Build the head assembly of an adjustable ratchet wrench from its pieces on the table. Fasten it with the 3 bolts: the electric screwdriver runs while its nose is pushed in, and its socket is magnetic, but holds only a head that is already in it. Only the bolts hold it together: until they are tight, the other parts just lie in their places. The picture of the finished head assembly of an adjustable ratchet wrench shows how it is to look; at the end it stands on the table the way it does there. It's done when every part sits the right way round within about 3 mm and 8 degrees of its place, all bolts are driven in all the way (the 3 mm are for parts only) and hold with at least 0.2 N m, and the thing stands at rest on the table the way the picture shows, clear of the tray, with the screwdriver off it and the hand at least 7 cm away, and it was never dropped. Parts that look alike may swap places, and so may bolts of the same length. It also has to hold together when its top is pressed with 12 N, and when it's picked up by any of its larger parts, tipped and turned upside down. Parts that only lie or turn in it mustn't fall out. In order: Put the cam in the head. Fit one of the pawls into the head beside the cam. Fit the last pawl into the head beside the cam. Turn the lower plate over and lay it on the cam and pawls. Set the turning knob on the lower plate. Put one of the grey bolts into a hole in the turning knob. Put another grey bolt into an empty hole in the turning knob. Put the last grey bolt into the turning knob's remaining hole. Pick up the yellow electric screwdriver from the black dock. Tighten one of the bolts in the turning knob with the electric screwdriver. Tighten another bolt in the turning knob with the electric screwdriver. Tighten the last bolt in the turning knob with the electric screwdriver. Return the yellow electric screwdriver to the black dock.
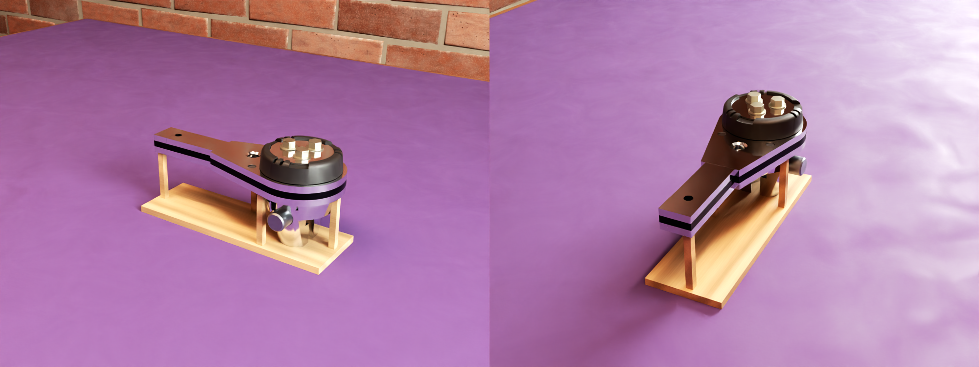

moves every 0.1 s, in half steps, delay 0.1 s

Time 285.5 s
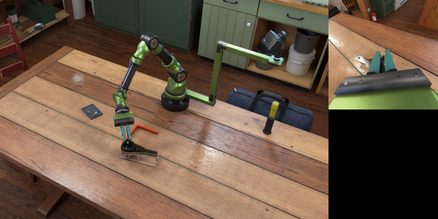C540 R466800546522546414403500475013e490717635

R496516499
R500514500
R500510500
R500508500
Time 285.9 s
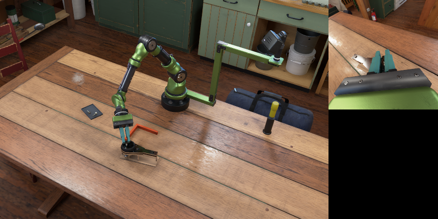C540 R465803546521546414403500476013e488718634

hold
R501504498
hold
R501504498
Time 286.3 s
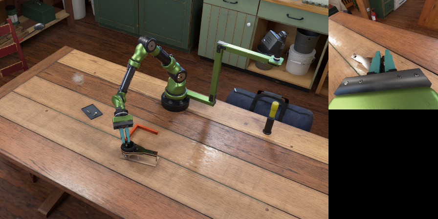C540 R465803545521546414403500476013e488719634

R503504497
hold
R504500499493500498500
R503498503484500495500
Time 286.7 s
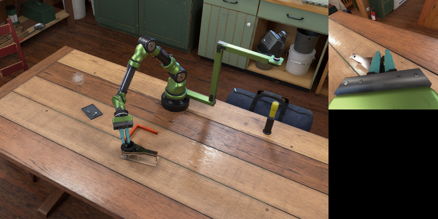C540 R465804545521546414403499476013e487719633

R502496506477498492500
R502496506474498491500
R500498506472500492500
R500500506475500493500
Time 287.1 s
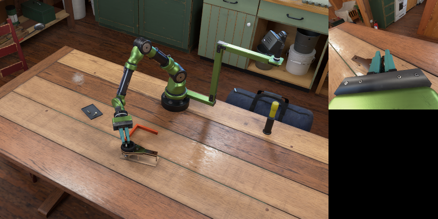C540 R465803547523530407403499476013e482722635

R500500506477498494500
R500500506481498493500
R499500504488500495500
hold
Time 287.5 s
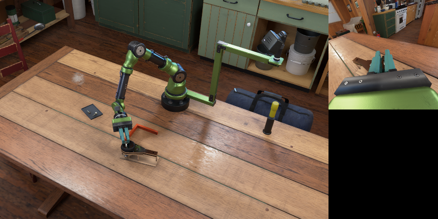C540 R465804548524514404403500476013e474729637

hold
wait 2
R502500499502500499500
R501502498507500502500
R499504498509500501500
